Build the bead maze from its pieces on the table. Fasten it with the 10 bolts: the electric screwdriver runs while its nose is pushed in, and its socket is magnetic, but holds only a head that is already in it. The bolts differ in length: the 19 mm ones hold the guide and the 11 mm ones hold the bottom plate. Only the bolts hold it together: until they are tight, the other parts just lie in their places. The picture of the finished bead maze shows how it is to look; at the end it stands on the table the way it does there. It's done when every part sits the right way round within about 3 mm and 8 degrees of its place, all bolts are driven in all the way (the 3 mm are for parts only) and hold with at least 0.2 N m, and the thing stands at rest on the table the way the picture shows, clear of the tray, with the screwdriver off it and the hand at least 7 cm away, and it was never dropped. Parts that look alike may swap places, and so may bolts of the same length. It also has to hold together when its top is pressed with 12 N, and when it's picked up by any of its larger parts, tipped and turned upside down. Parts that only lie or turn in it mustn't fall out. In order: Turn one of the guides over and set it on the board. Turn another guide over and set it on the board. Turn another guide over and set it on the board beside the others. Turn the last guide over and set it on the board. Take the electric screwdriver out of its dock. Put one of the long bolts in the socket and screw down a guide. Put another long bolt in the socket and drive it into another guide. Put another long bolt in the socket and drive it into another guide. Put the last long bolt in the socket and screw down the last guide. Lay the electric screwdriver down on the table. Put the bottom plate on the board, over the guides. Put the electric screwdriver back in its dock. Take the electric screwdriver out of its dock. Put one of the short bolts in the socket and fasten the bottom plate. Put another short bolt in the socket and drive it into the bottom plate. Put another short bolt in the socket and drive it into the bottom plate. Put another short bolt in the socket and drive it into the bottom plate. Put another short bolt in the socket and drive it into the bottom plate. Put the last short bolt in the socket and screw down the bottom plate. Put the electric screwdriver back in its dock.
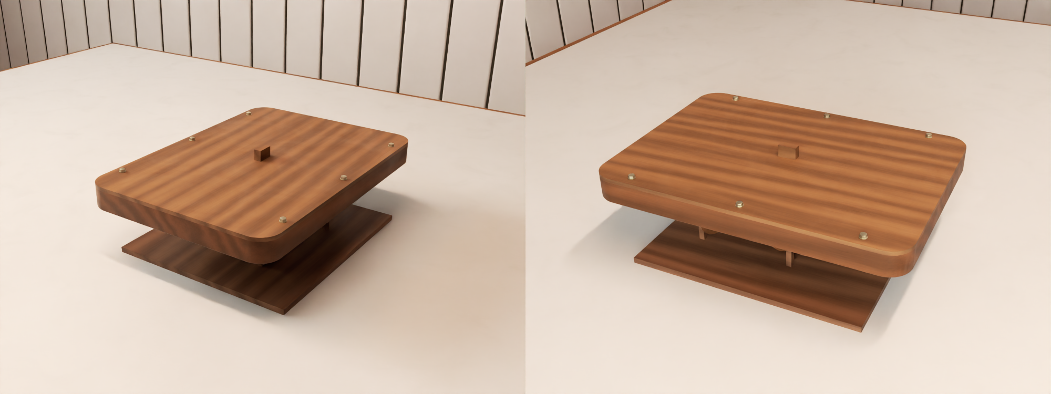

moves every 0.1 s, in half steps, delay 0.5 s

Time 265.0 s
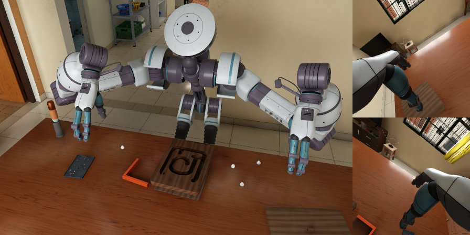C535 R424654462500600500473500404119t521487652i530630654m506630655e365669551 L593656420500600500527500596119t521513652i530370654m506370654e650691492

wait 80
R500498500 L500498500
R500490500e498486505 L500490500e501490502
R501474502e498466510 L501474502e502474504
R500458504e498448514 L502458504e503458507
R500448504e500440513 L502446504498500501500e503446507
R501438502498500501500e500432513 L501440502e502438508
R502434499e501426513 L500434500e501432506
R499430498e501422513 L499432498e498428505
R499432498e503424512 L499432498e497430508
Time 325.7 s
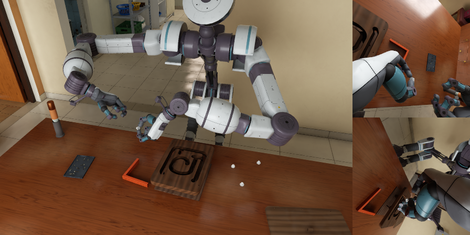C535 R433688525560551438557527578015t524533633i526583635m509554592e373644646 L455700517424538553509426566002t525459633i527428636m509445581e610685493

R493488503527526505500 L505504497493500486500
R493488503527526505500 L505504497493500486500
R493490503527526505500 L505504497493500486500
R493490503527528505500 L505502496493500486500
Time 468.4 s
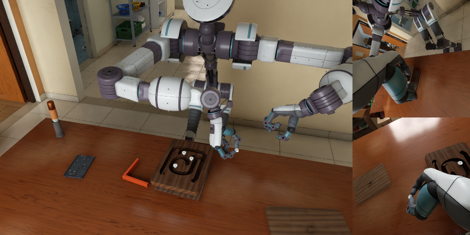C535 R562703479573568497443558442002t524541633i527572637m509555581e429646530 L598682479461589477555503417016t524467633i526416635m509445593e702634550

R492504497503500516500 L505492497516468486500
R490504498502500514500 L504492498516468486500
R488502499501502515500 L504490498516470488500
R491504500501502517500 L504492500515470489500
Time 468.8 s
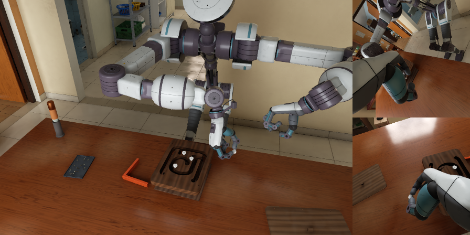C535 R559704479565576497437552443002t524541633i527572636m509555581e432642528 L600681479477596482572505431016t524467633i526416635m509445593e701633549

R491504500501502517500 L504494500511474490500
R490504498503502516500 L504496500509478491500
R490504498502502514500 L502496499506484495500
R490504498501500515500 L500496500505490497500
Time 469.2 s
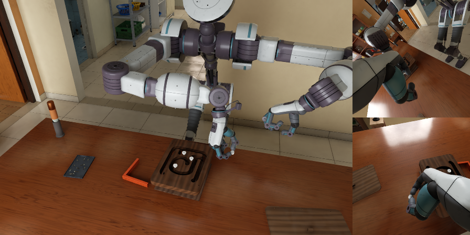C535 R557705478557582498431546444002t524541633i527572636m509555581e436638525 L601679479490599490586504450016t524467633i526416635m509445593e701633549

R488504499501500517500 L500498500502496499500
R490502498501502517500 L500500500
R490504498501502517500
R491506500501502515500
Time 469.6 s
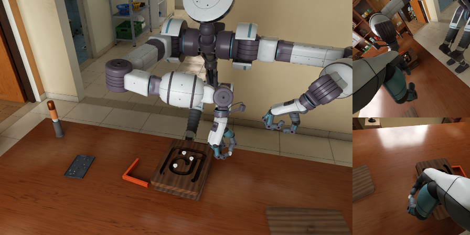C535 R555706478547588498426539445002t524541633i527572636m509555581e440634523 L602678479499600498594501467016t524467633i526416635m509445593e701633549

R489506501501502515500
R489504501501502517500
R490502498501502517500
R488504497501502517500
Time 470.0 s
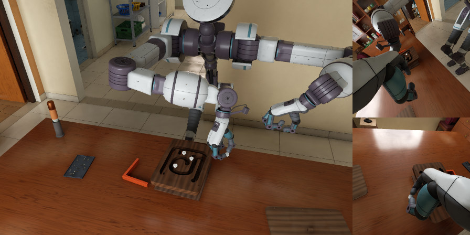C535 R552707478537593499422531446002t524541633i527572636m509555581e444631521 L602677479500600500596500471016t524467633i526416635m509445593e701633549

R486506498501502517500
R486506498501502515500
R483504497501504515500
R479506499501504515500
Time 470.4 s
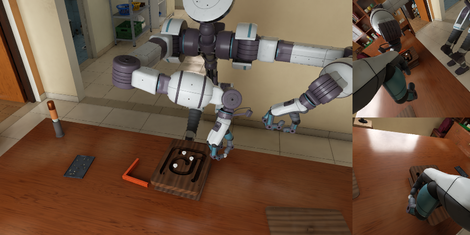C535 R549708478527596499418522447002t524541633i527572636m509555581e449628519 L602677479500600500596500471016t524467633i526416635m509445593e701633549

R475504498502502514500
R471504496501500513500
R464504495501502511500
R459506497500502509500
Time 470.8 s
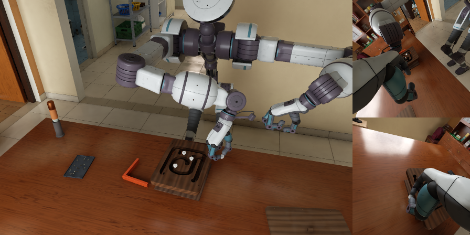C535 R546709477516599499415513449002t524541633i527572636m509555581e453626518 L603677479500600500596500471016t524467633i526416635m509445593e701633549

R454504497500502509500
R451504494
R444504493500500504500
R438504491501500502500i500496498
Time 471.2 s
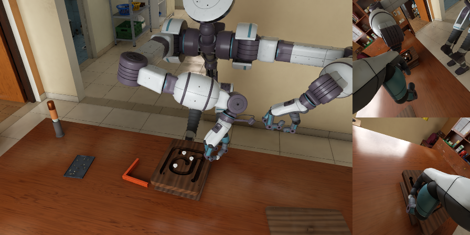C535 R541710477506600500413505450002t524541633i527572636m509555581e455624517 L603677479500600500596500471016t524467633i526416635m509445593e701633549

R438504491t501504499
R441506492
R446510494
R451512494
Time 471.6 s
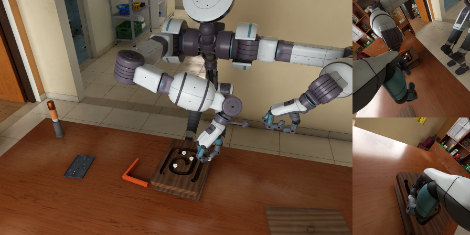C535 R532711476501600500413500451002t524541633i527572636m509555581e451623519 L602677479500600500596500471016t524467633i526416635m509445593e701633549

R460512494
R467512496
R481510498e489496505
R490510498 Le500494500
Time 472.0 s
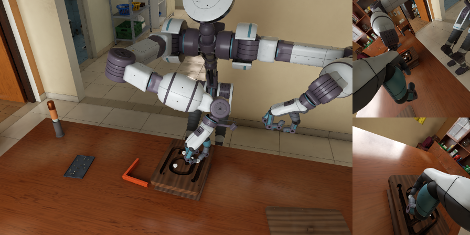C535 R519712474500600500413500451002t524541633i527572636m509555581e441622523 L602677479500600500596500471016t524467633i526416635m509445593e701633549

R497506499e500502500
hold
hold
hold
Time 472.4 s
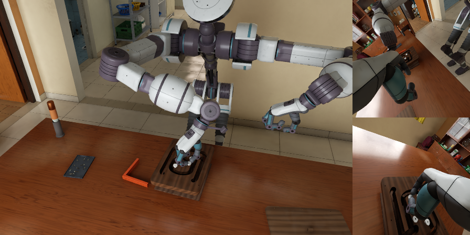C535 R511714473500600500413500451002t524541633i527572636m509555581e435623527 L602677479500600500596500471016t524467633i526416635m509445593e701633549

hold
hold
hold
hold
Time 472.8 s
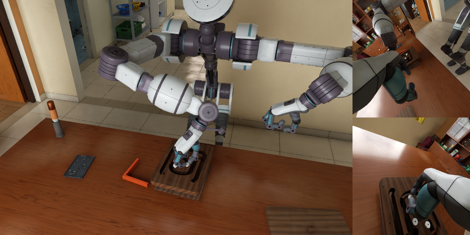C535 R509716473500600500413500451002t524541633i527572636m509555581e434623527 L603678479500600500596500471016t524467633i526416635m509445593e701632549

R500504500
R498508501
R498512501
R498512501
R498512501
R498512501
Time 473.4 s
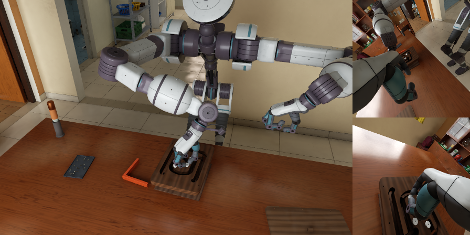C535 R509716473500600500413500451002t524541633i527572636m509555581e434623527 L602677479500600500596500471016t524467633i526416635m509445593e701633549

R498512501
R500510500
R500508500
R500508500
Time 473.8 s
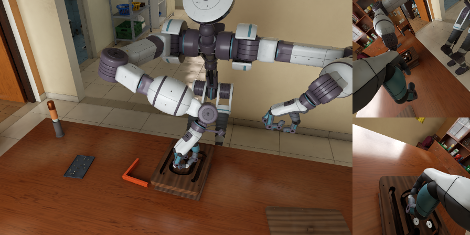C535 R509718473500600500413500451002t524541633i527572636m509555581e434624527 L602677479500600500596500471016t524467633i526416635m509445593e701633549

hold
R500506500
hold
R498504501
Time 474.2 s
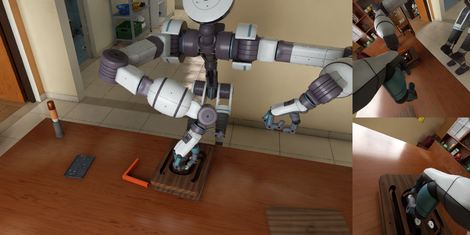C535 R509720473500600500413500451002t524541633i527572636m509555581e434625526 L602677479500600500596500471016t524467633i526416635m509445593e701633549

R500500500
Rt500504498
hold
hold
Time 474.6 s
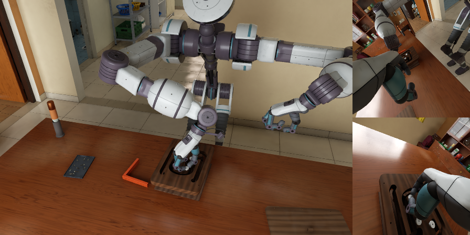C535 R509721473500600500413500451002t524541633i527572636m509555581e434626526 L602677479500600500596500471016t524467633i526416635m509445593e701633549

hold
hold
hold
Rt500503499i500497499
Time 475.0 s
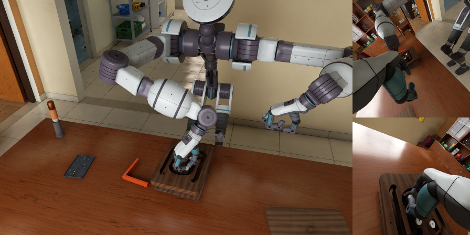C535 R509721473500600500413500451002t524541633i527572636m509555581e434626526 L602677479500600500596500471016t524467633i526416635m509445593e701633549

Rt500501500i500499500
Rt500499500i500501500
hold
Rt500498500i500502500
Rt500497500i499504500m500500502
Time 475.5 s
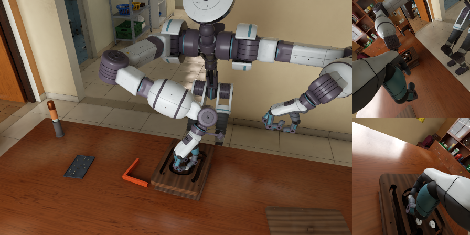C535 R509721473500600500413500451002t524541633i527572636m509555581e434626526 L602677479500600500596500471016t524467633i526416635m509445593e701633549

Rt500495500i499507500m500499507
Rt500497500m500499509
Rt500499500m500500507
Rm500500505
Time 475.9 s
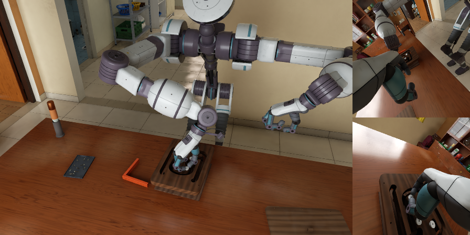C535 R509721473500600500413500451003t524540634i527572636m509555581e434626526 L602677479500600500596500471016t524467633i526416635m509445593e701633549

Rm500500503
Ri500500499
Rm500500501
hold
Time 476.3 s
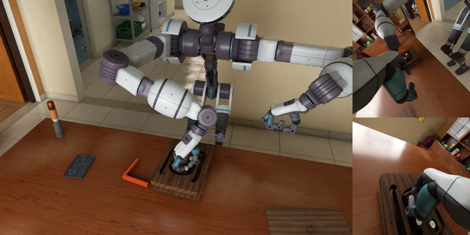C535 R509721473500600500413500451010t524536633i526579636m509554587e434626526 L602677479500600500596500471016t524467633i526416635m509445593e701633549

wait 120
R500498500
R500494500
R497486499
R498472501
R494458501t500497500i499503500
R483446501501502497500t500496500i499504500
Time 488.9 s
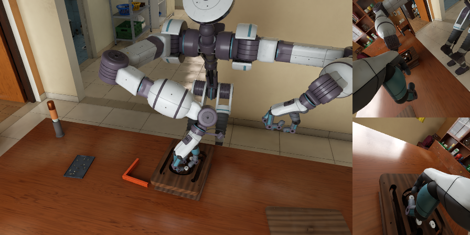C535 R509721473500600500413500451010t524536633i526580635m509554592e434626526 L602677479500600500596500471016t524467633i526416635m509445593e701633549

R461446503
R435452506503504496500i500502500
R411460513504504494500
R398464517504506494500
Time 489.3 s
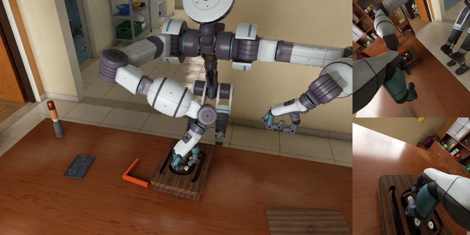C535 R508718473500600500413500451010t524536633i526580635m509554592e433625527 L602677479500600500596500471016t524467633i526416635m509445593e701633549

R392466520504506494500
R393466526502506495500e418480580
R395468529501506497500 Le500500500
R397468535501506497500e428482587
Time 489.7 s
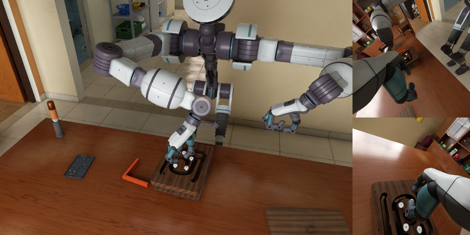C535 R501708474501600501412501452016t524533633i525584635m509554592e426619532 L603677479500600500596500471016t524467633i526416635m509445593e701633549

R396480542504506498500 Le499514498
R397462539499508498500e435482597
R397476548500508500500
R401468548498508501500
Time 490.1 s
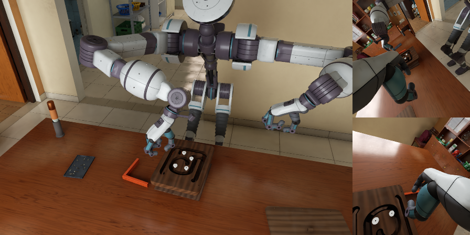C535 R480701478506600503410507456016t524533633i526584635m509554592e408615548 L602678479500600500596500471016t524467633i526416635m509445593e701632549

R404472554501506502500
R406470555501506502500e454500601
R407470557499508503500 Le500502500
R411470559500508504500e466506602
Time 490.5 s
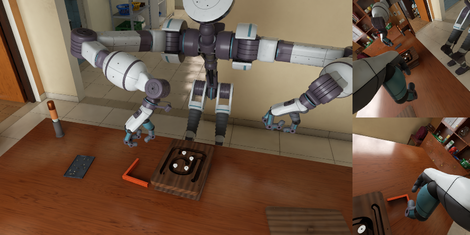C535 R459695486508600503409508460016t524533633i526584635m509554592e393613567 L603678479500600500596500471016t524467633i526416635m509445593e701633549

R414476567501508506500
R416464566499508507500
R419468567501510506500e480514598
R424472564501508506500
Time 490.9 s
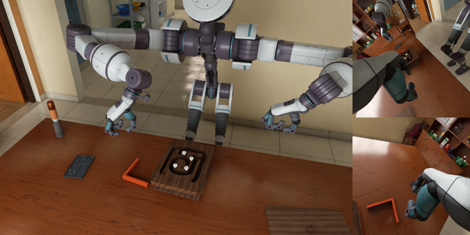C535 R439688496508600501407508464016t524533633i526584635m509554592e382613588 L602677479500600500596500471016t524467633i526416635m509445593e701632549

R436474557501508506500
R454482544501506506500
R472490526
R488496512
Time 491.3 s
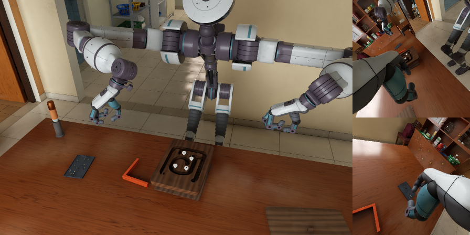C535 R421682509505600500405504470016t524533633i526584635m509554592e376616609 L602677479500600500596500471016t524467633i526416635m509445593e701633549

hold
hold
hold
hold
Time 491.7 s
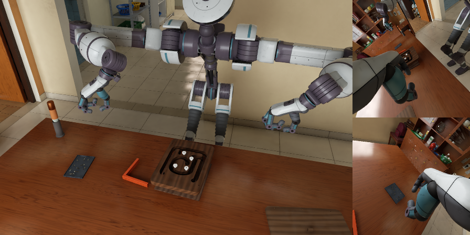C535 R408677521501600499403501475016t524533633i526584635m509554592e373621626 L602677479500600500596500471016t524467633i526416635m509445593e701633549

hold
hold
B500500495
B500500485
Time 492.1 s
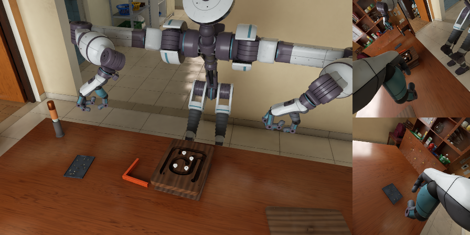C535 R406676522500600500403500475016t524533633i526584635m509554592e373621628 L602677479500600500596500471016t524467633i526416635m509445593e701633549

B500500471
B500500457
B500500445
B500500436
B500500429
B500500423
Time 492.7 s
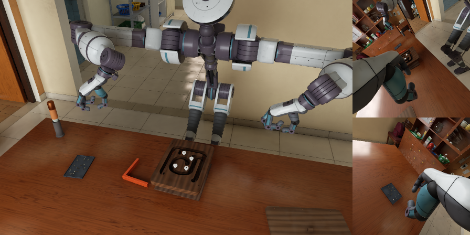C535 R404676525500600500403500477016t524533633i526584635m509554592e373621631 L600677478500600500595500470016t524467633i526416635m509445593e700633546

B500500419
B500500419
B500500421
B500500425
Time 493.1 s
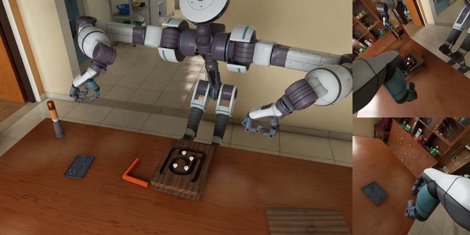C535 R390676547500600500400500491016t524533633i526584635m509554592e374621656 L577677472500600500590500456016t524467633i526416635m509445593e685633525

B500500431
B500500440
B500500451
B500500463
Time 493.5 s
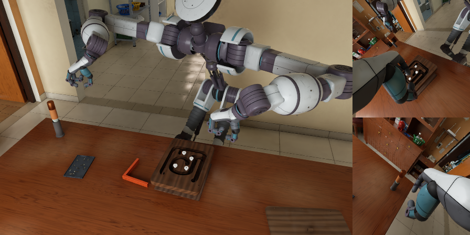C535 R374676584500600500401500513016t524533633i526584635m509554592e383621695 L539677470500600500578500437016t524467633i526416635m509445593e657633497

B500500477
B500500490
hold
hold
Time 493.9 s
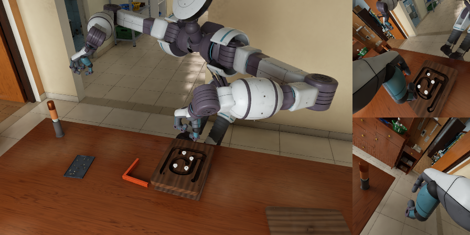C535 R367676620500600499405500533016t524533633i526584635m509554592e398621727 L507677475500600500564500423016t524467633i526416635m509445593e628633479

hold
hold
hold
hold
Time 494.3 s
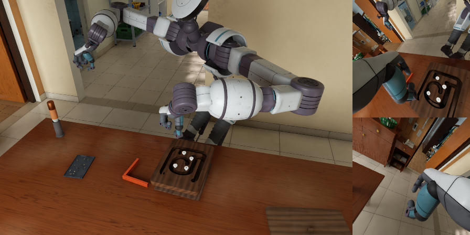C535 R366676634500600499408500540016t524533633i526584635m509554592e406621738 L495677479500600500558500418016t524467633i526416635m509445593e615633473

hold
hold
hold
hold
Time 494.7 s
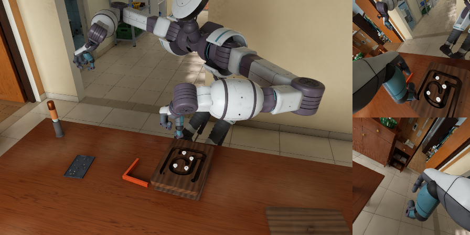C535 R366676633500600500408500540016t524533633i526584635m509554592e405621737 L495677479500600500558500419016t524467633i526416635m509445593e616633473

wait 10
L491500500
L478500500
L454498499497500501500
L427496498496500500500
L404494503496498500500
L394494506496498500500
L390494509495500502500e400484471
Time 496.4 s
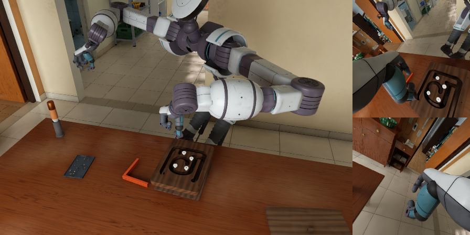C535 R366676633500600500408500540016t524533633i526584635m509554592e405621737 L495677479500600500558500419016t524467633i526416635m509445593e615633473

L389492511494500504500
L389492515
L391492520496498503500
L391494525496498503500
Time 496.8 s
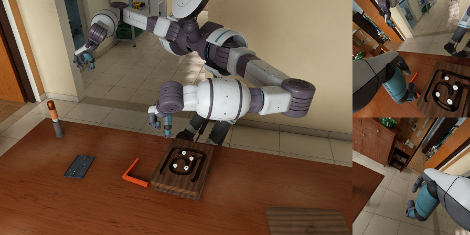C535 R367676633500600500408500540016t524533633i526584635m509554592e405621737 L481677479500600498558498419016t524467633i526416635m509445593e603632468

L392492528495498504500e401484496
Re500498500 L394492531
L395490534e401482505
Re500510500 L397498539498500504500
